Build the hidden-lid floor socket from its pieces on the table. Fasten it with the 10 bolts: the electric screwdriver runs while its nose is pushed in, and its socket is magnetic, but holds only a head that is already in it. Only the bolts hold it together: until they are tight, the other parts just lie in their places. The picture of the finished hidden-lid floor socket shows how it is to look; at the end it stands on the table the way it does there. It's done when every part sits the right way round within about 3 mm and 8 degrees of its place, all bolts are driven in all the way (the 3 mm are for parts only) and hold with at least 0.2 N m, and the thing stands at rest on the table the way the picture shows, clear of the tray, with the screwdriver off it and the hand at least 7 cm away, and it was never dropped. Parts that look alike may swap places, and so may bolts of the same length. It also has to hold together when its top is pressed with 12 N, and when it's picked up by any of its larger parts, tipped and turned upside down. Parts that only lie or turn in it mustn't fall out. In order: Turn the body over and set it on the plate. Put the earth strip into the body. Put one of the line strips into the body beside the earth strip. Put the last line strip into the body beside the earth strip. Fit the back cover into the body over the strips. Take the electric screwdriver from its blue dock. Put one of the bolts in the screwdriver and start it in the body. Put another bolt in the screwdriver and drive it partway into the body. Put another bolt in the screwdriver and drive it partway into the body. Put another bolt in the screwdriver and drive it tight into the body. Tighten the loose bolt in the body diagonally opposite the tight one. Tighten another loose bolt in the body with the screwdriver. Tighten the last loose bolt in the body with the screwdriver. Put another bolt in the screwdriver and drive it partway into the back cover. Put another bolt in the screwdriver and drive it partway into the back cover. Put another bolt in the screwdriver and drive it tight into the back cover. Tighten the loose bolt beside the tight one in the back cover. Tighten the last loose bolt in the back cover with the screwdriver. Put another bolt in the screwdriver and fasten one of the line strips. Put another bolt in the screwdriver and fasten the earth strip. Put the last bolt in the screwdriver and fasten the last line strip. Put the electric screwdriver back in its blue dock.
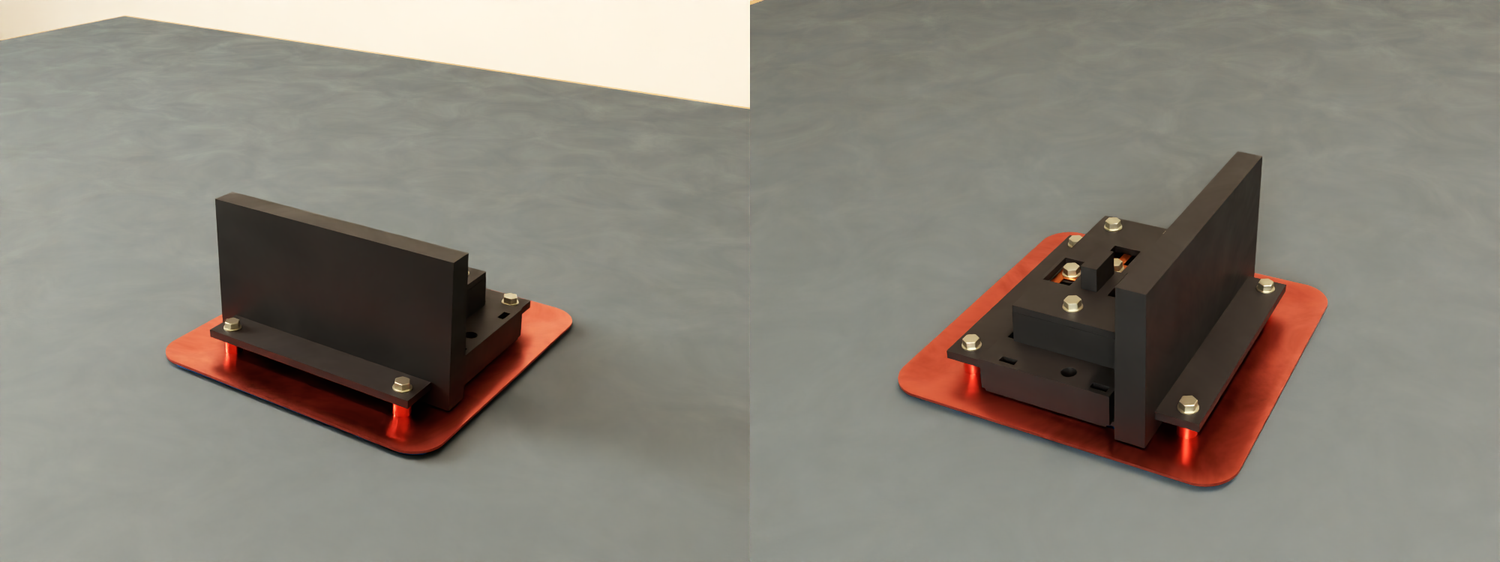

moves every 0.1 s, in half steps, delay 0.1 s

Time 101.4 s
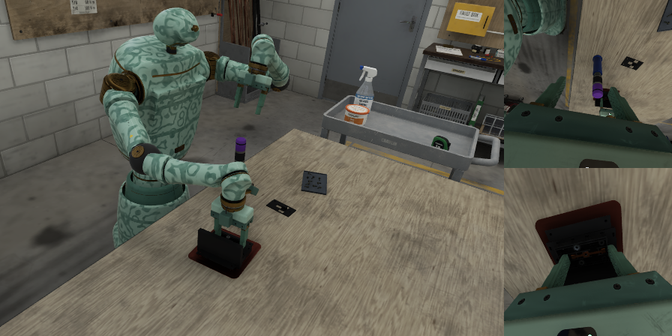C531 R498686463499600502590501456071e435638493 L507626567483594469585499447080e537616639

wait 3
R498498500500500500503
hold
hold
R500500500500500500496
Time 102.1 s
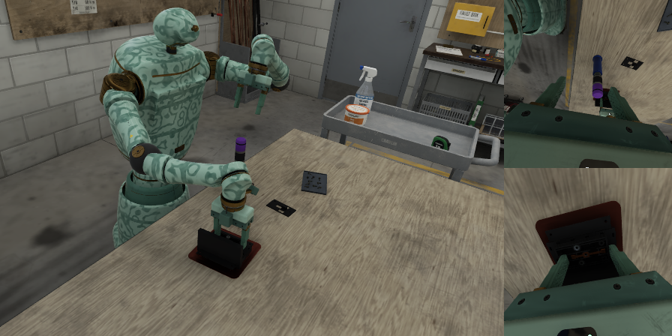C531 R498686463499600502590501456076e435638493 L507626567483594469585499447080e537616639

hold
hold
R498498500
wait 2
R498498500498500499503
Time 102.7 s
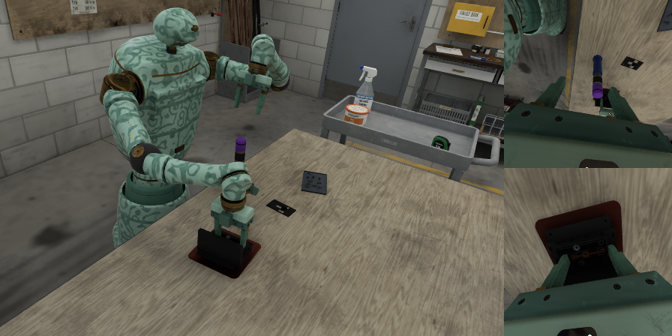C531 R498686463499600502590502456072e435638493 L507626567483594469585499447080e537616639

hold
R500498502500500500496
hold
hold
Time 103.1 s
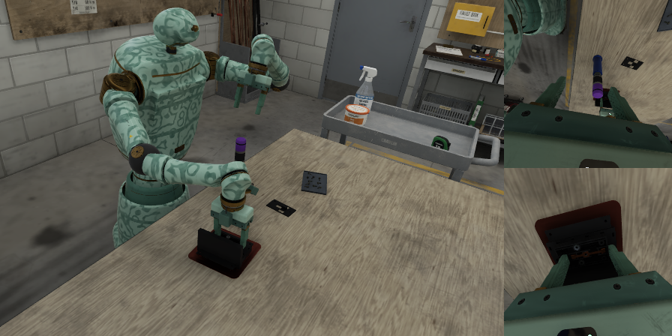C531 R499686463500600501590501456071e435639493 L507626567483594469585499447080e537616639

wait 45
R498498500
R498490499
R500480498
R500464500
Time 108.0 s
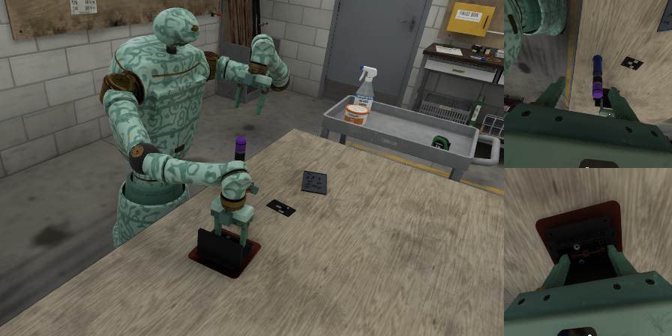C531 R498685463500600501590501456071e435638493 L507626567482594470585499447080e537616639

R499450502
R487438499496498501500
R474434494490496502500
R453440485483492506500
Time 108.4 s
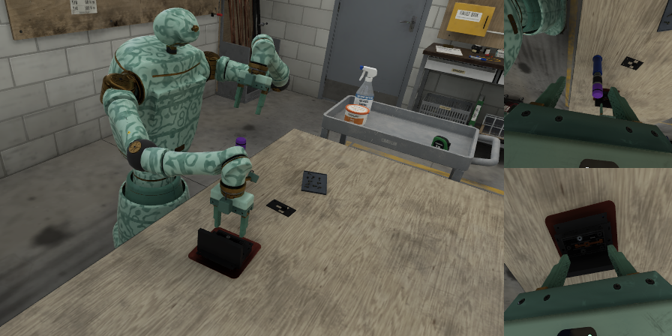C531 R498676463500600500590500456071e434634491 L507626567482594469585499447080e537616639

R435454480477488508511
R421474473473486509500
R414492471470486512500
R412516471471486514500
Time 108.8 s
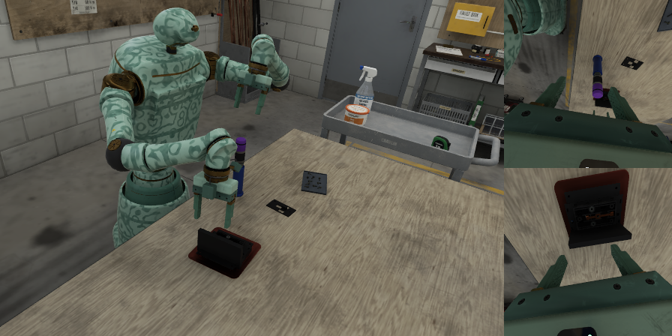C531 R483666457495598481594498465082e421632485 L507626567482594469585499447080e537616639

R414534471471486514500
R421546475472488513500
R432548478476490512500
R453540487484492508500
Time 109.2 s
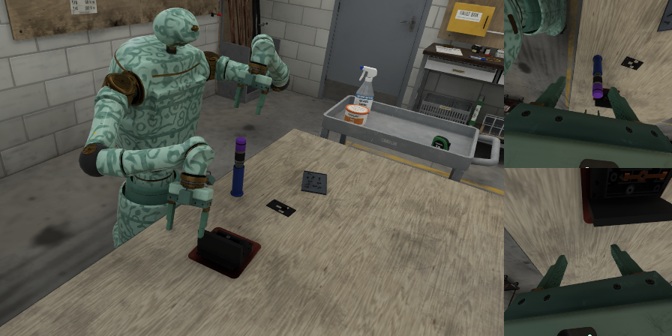C531 R465673451489591459597500474082e404636483 L507626567482594469585499447080e537616639

R474526494491496504500
R487514497497498503500
R493506498499500502500
R496502499
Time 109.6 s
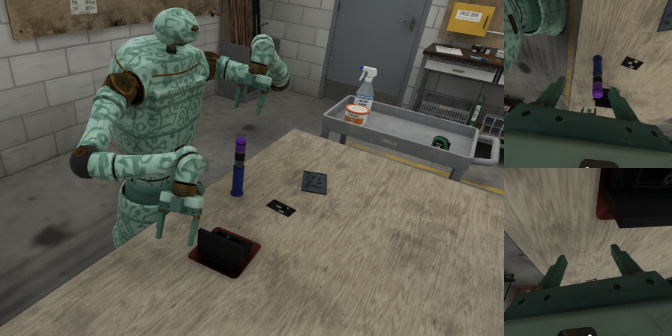C531 R460678449488588454597502477082e397639483 L507626567482594469585499447080e537616639

R498502500
R498502500
hold
hold
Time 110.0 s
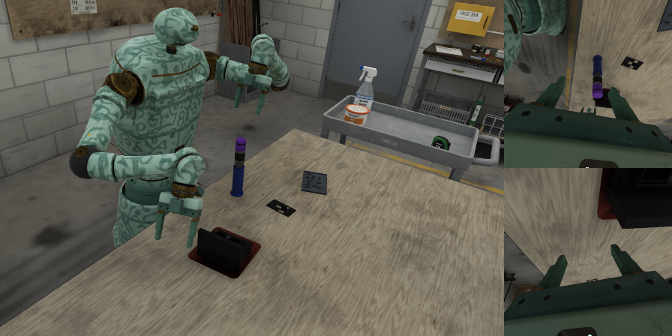C531 R460679449487587453597502477082e397639483 L507626567483594469585499447080e537616639

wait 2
B500499500
B501493500
B503483500
B506473500
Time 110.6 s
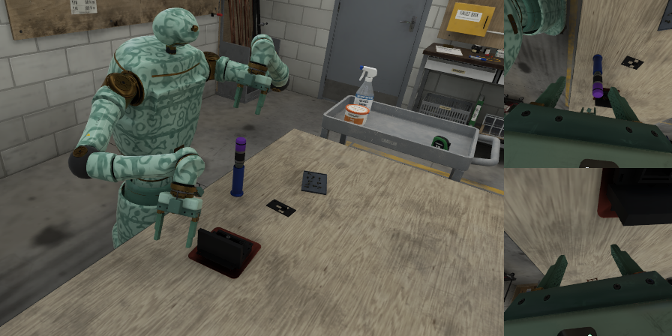C531 R459678448487587453597502477082e396639482 L507625566482593469585499447080e537616637

B508464500
B509456500
B510449500
B511442500
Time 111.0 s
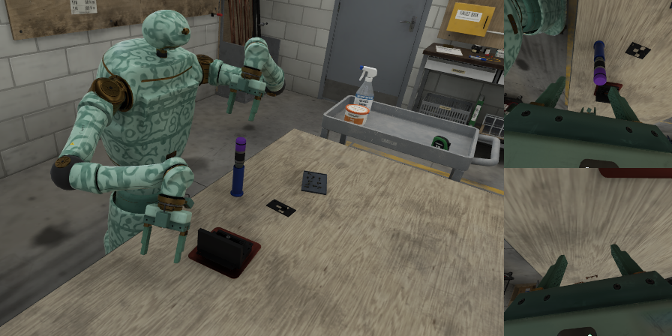C531 R453678431487587453597502477082e391639468 L501626549482594469585499447080e532616623

B512438500
B513434501
B513434501
B513434500
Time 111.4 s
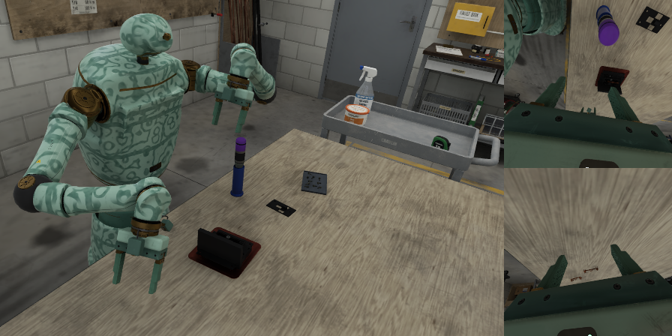C531 R444679408487587453597502477082e381639443 L492626526483594469585499447080e522616598

B513435500
B512439500
B511442500
B510449500
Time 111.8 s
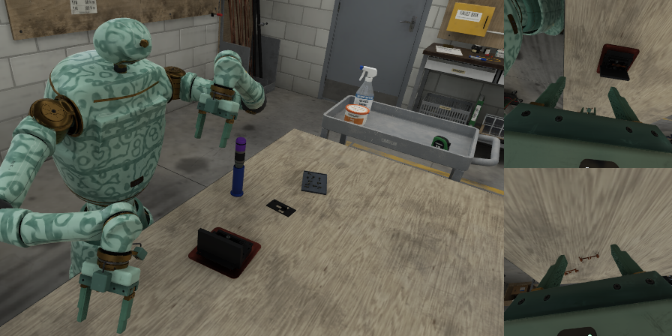C531 R433679379487588453597502477082e371639416 L480626497483594470585499447080e511616572

B509457500
B507465500
B505474500
B503484500
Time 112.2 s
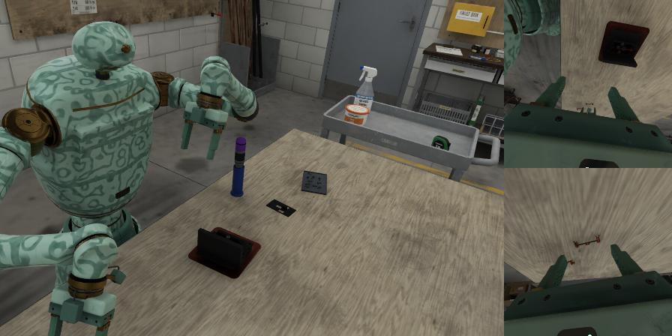C531 R427679362487588453597502477082e364639398 L474626480483594470585499448080e504616553

hold
hold
hold
hold
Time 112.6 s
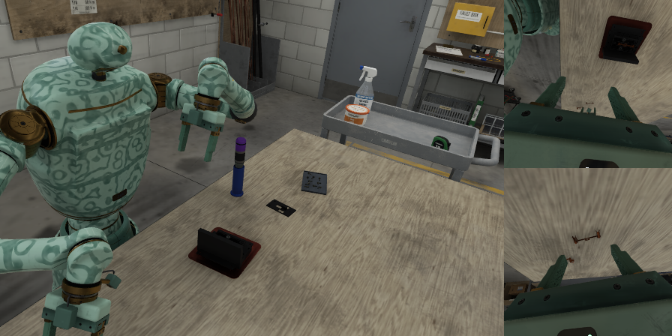C531 R426678360487587453597502477082e362639394 L473626478483594469585499448080e503616549

hold
hold
hold
hold
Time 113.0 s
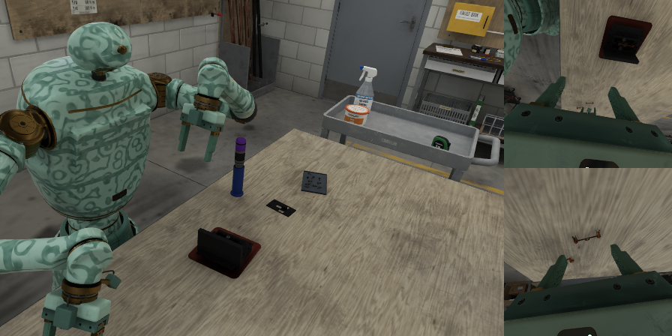C531 R426679360487587453597502477082e362639394 L473626478483594469585499448080e503616550

hold
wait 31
R500502500506500499500
R500508500514500497500
R500518498525500494500
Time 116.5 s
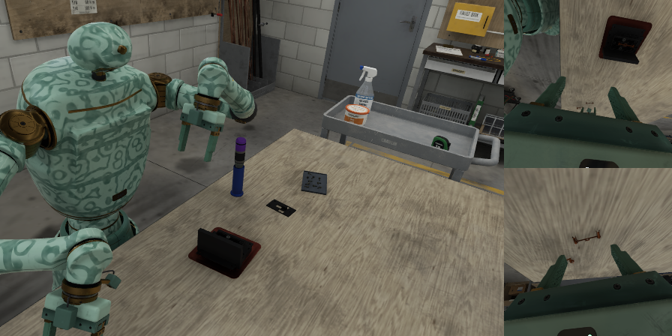C531 R426679360488588455597502477082e362639394 L473626478483594469585499448080e503616550

R497526497539498492500
R497532495547498490500
R499534496547498490500
R500532498537500491500
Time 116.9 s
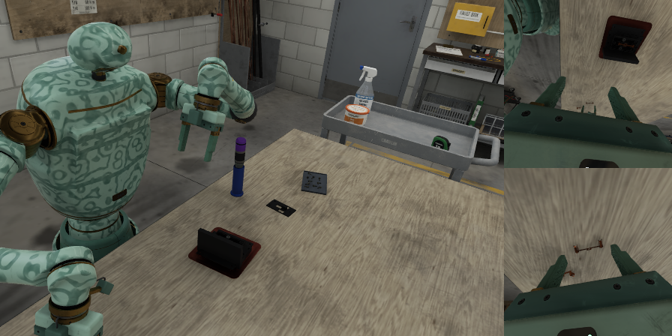C531 R425685359493598480598503478082e362639394 L473626478483594469585499448080e503616550

R500530498523500494500
R498528499512500497500
R498524500
R498518500
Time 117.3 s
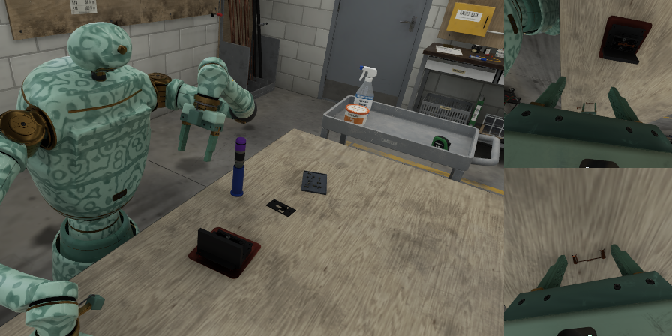C531 R426692359497600500598503479082e365641395 L473626478483594469585499448080e503616550

R500512500
R500506500
R500502500500500500496
hold
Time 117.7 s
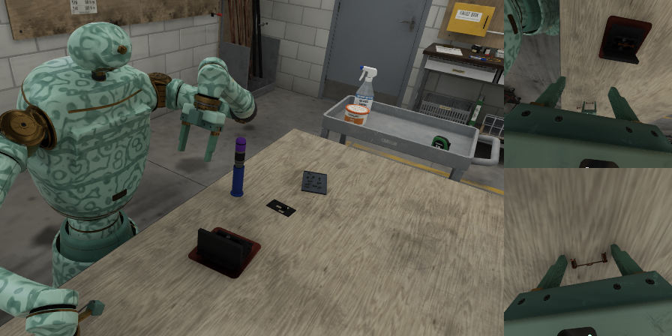C531 R426696359497600500598503479082e365643396 L473626478483594469585499448080e503616550

R500498502500500500496
hold
R498498500500500500496
R498498500
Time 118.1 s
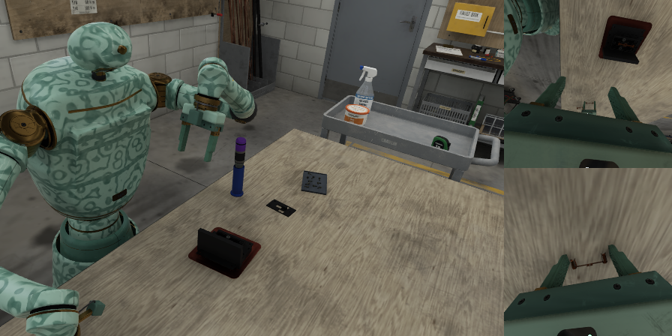C531 R426696359497600500598503479074e365643396 L473626478483594469585499448080e503616550

R498498500500500500496
hold
R500498500500500500496
hold
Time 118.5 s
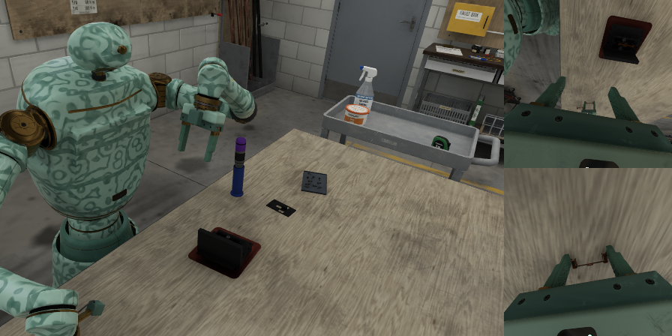C531 R425695359497600500598503479066e365643396 L473626478483594469585499448080e503616550

hold
hold
R500500502500500500496
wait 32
R498498500
R498490500
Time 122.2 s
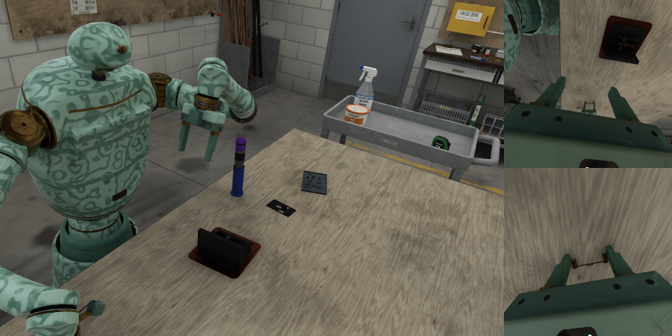C531 R426695359497600500598503479064e365643396 L473626478483594469585499448080e503616550

R498480500
R499466502500498498500 L498498500502500500500
R500458506501494498500 L498498499
R505452521505482497500 L498498499501500498500
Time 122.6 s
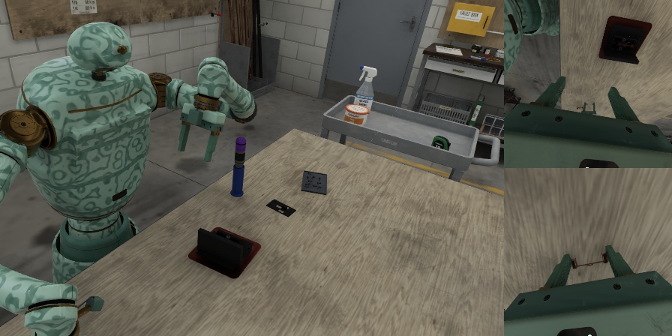C531 R426692359498600500598502480064e364641395 L473625478483594470585499448080e503616549

R515450544511468493500 L498498499501500498500
R524452568515454488500 L498498499503500497500
R529458588518442483500 L498498499
R534462599517434479500 L496496499502500500500
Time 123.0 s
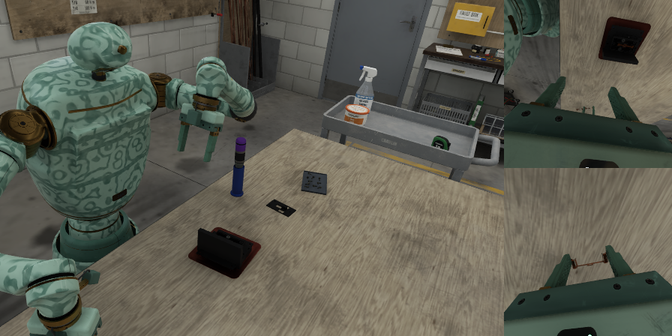C531 R429681367502600506600497502064e363638394 L473625477484595472585499448080e503614548

R537462602516432475500 L496496499504500499500
R539462604518430473500 L498498499503500497500
R539464604515430469500e517524508
R537460604512432466500 L498498500501500498500
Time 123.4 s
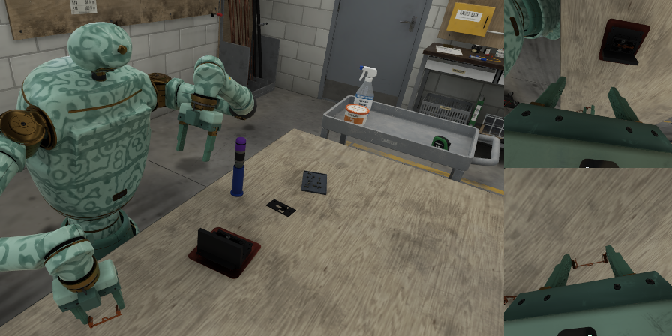C531 R438674388513597522585478548064e362639394 L472625477485595474585499447080e502612547

R535458605511434464500 L498498499503500497500
R534458601510436460500
R534462601507438457500e533544523 L498498499504500499500
R535460603505440455500 L498496499e498480500
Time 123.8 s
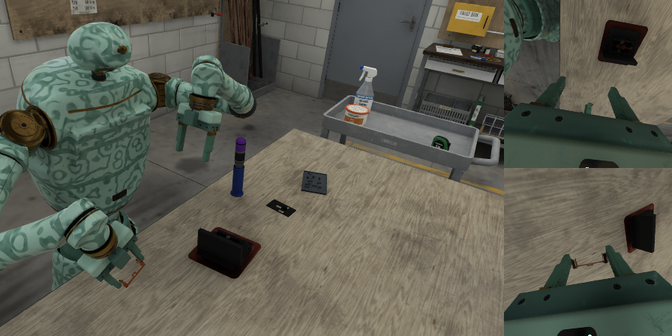C531 R445666408522591536550458576064e367645397 L472625476487596476585498447080e502610546

R534458601502442452500 L498496499501500498500
R534458599502444450500 L498498500501500498500
R534458599501446448500 L498498499503500497500
R536458600499448447500e566554555
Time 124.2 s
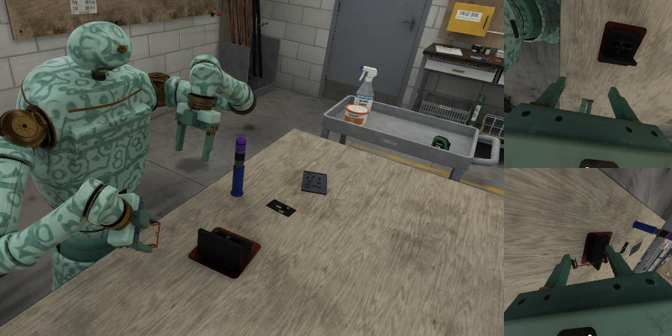C531 R455656433533579552488449585064e376655403 L471624476488597478585498447080e502607546

R537458602496452443500 L498496499504500499500
R536460600495454441500 L498496499
R533458597495456439500 L498496499501500498500
R529458588494462444500e563538585 L498498499501500498500
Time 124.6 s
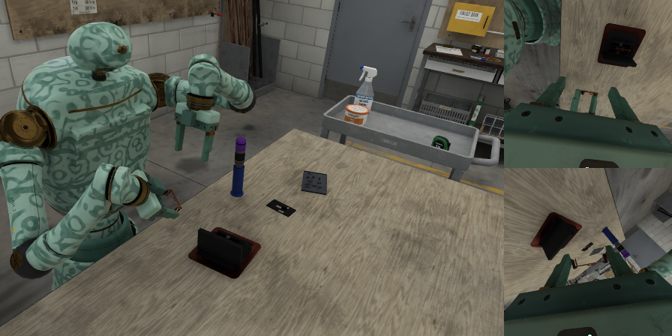C531 R462647453541567562445463575064e391666417 L471624475489597480585499447080e501605545

R524460578493470450500
R518474553495480464500 L498500500502500500500
R510486530498488478500
R504494515499494490500
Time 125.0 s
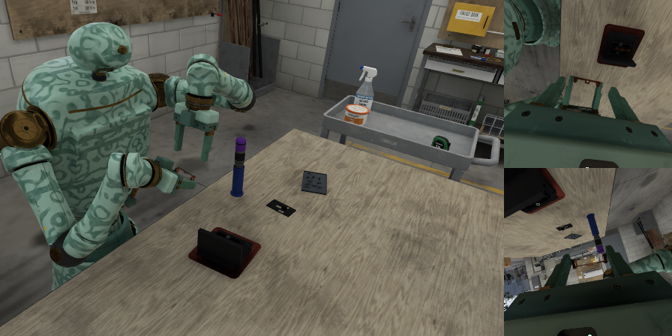C531 R468638471547552571418494557064e402671433 L471624475490598481585499447080e501604544

R502498508499498494500
R501498506 L498498500
R499498504501498498500
hold
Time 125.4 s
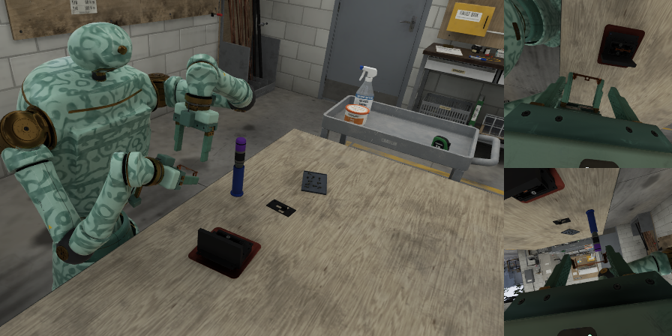C531 R469637474548549573416502554064e403673436 L471624475490598482585499447080e501604544

R498500500500500500500
hold
hold
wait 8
L498502500
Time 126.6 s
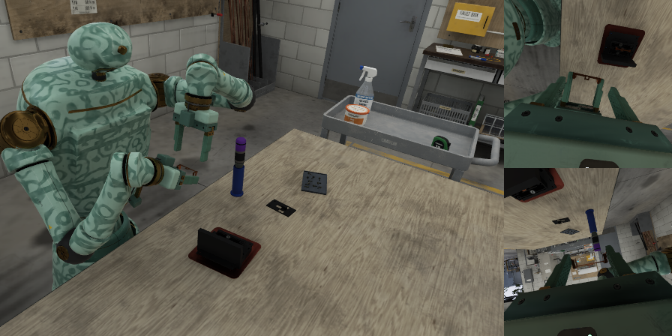C531 R469637474548549573416502554064e403673436 L471624475490598482585499447080e501604544

L498506500
L496512499
L493522498
L493530496
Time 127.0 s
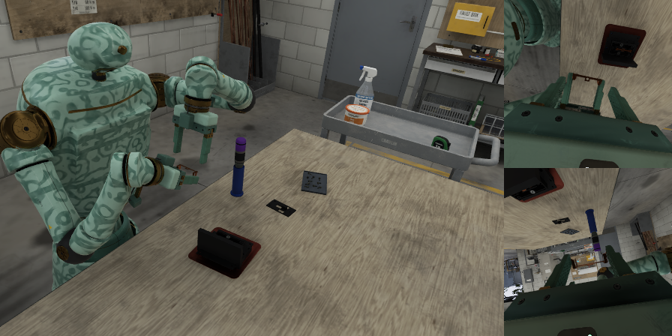C531 R469637474548549573416502554064e403673436 L470626475490598482585499447080e501605544

L493532496
L495528497
L497520497
L498512499
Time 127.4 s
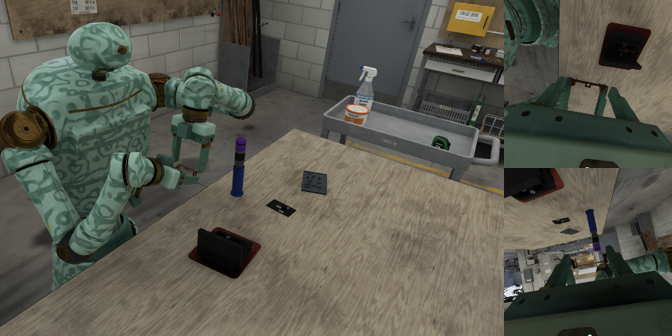C531 R469637474548549573416502554064e403673436 L469632474490598482585499447080e501610543

L498506499
L500504500
hold
hold
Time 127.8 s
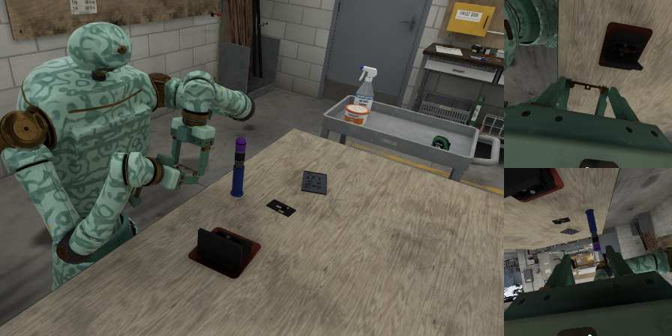C531 R469637474548549573416502554064e403673436 L469634473490598482585499447080e501612543

L498498500500500502496
hold
L498500500500500500496
hold
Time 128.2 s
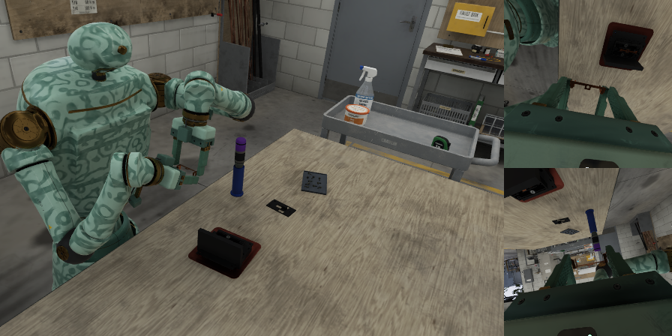C531 R469637474548549573416502554064e403673436 L469634473489598482585500447072e501612543

L498498500500500500496
hold
L500498500500500500496
hold
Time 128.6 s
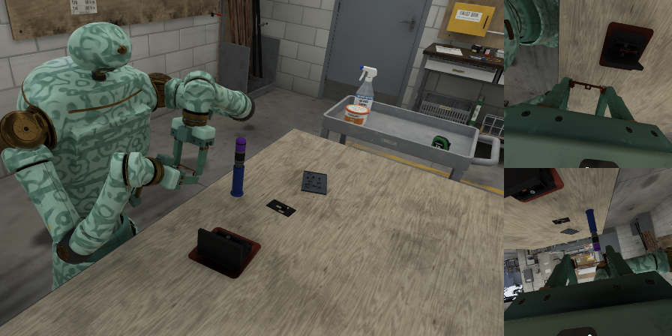C531 R469637474548549573416502554064e403673436 L469634473489598482585500447065e501612543

L500500500500500500496
hold
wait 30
R499498502500500500517
hold
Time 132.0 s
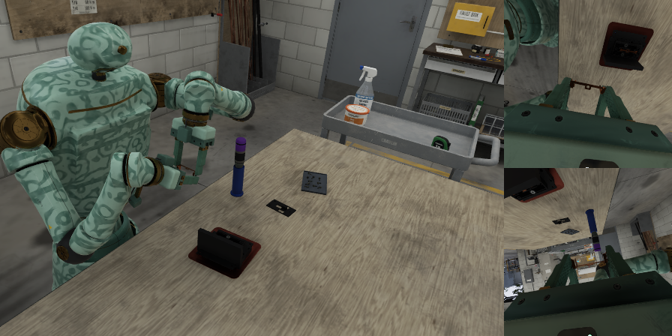C531 R469637474548549573416502554066e403673436 L469634473489598482585500447064e501612543

hold
hold
R497498497 L499498502
R496496493 L499496502
R492490486 L499492502
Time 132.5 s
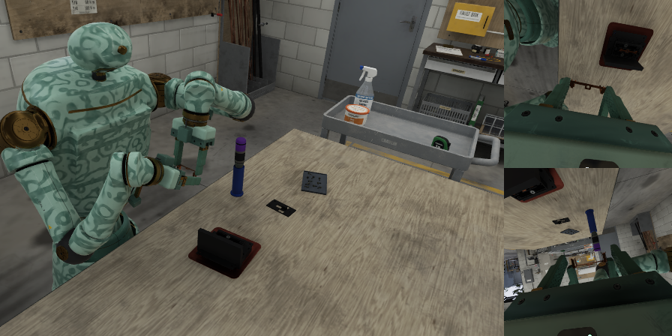C531 R469637474548549573416502554081e403673436 L469634473489598482585500447064e501612543

R486484477 L499490502
R480478472 L500488502
R480478470 L500486502
R481482474e492488475 L500488502
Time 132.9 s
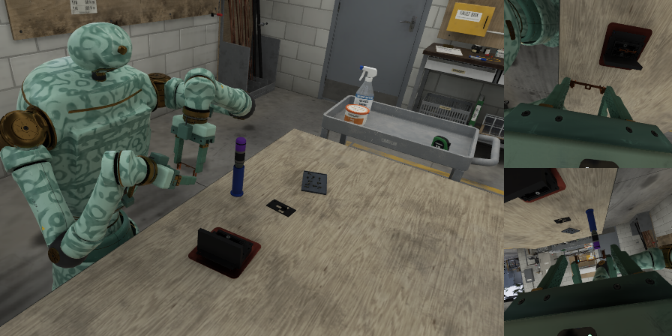C531 R466633469548549573416502554081e402670430 L470632474489598482585500447064e501610543

R487488481 L499492502
R493492487 L500494502
hold
R498498500
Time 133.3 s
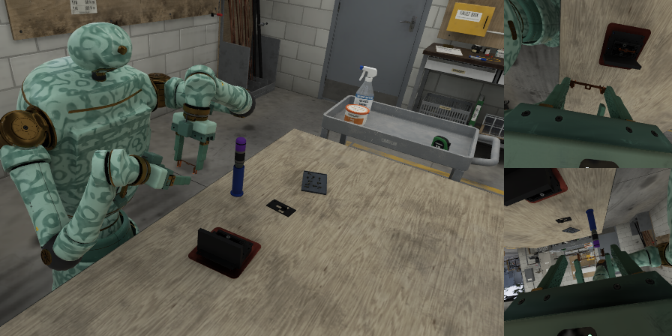C531 R464631465548549573416502554081e400668426 L470630474489598482585500447064e501609543

hold
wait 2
B500496500
B500488500
B500478500
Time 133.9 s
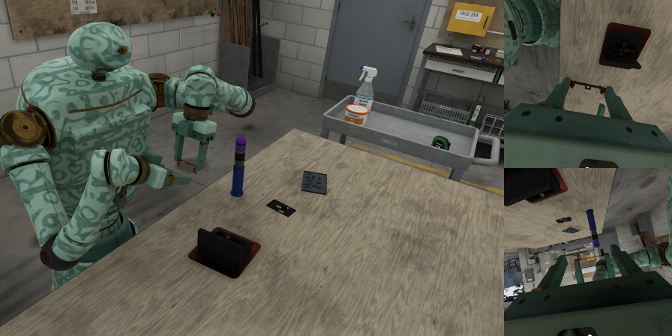C531 R463631464548549573416502554081e400668425 L469630473489598482585500447064e501609543

B500468499
B501460499
B501452500
B501445500
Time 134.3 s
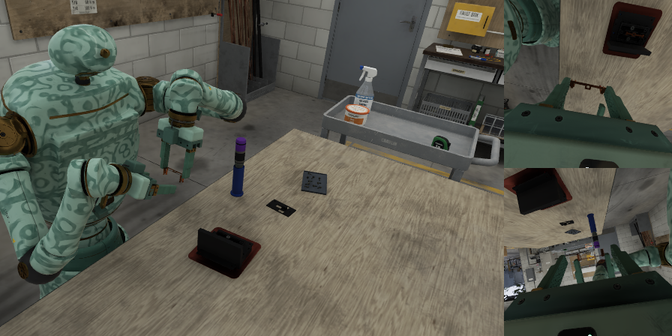C531 R455631451548549573416502554081e393668414 L461630460489598482585500447064e494609532

B501441499
B500438499
B500439499
B501440499
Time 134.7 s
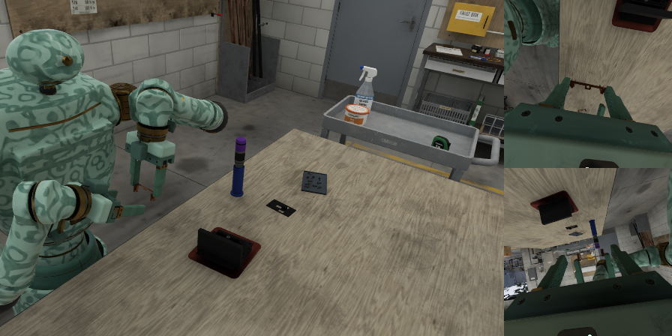C531 R441631429548549573416501554081e379668393 L447631438489598482585500447064e481609510

B501445499
B501450500
B500457500
B500465499
